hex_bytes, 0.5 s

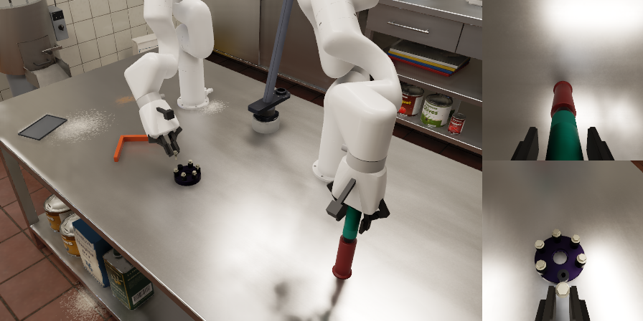R -217 789 1152, 43 71 -56, -79 0 -61, 13. L 248 674 716, 0 100 0, -73 0 68, 50. Camera 861, 0 59 81, 100 0 0

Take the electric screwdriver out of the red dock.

801800801800800800FFF8067FA8B6800800800708
